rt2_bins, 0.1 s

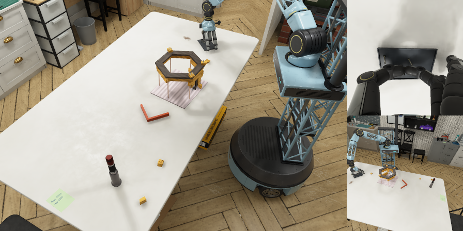R 568 -525 20, -3 6 -100, -41 91 7, 0, tips 0 -13 158, 30 109 169, 0 9 160, -30 106 171. Base. Camera 581 1306 1154, 9 -67 -73, -99 -13 0

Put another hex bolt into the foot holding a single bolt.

0 128 129 129 128 128 128 255 128 128 128 128 125 129 128 128 128 128 128 128 128 128 128
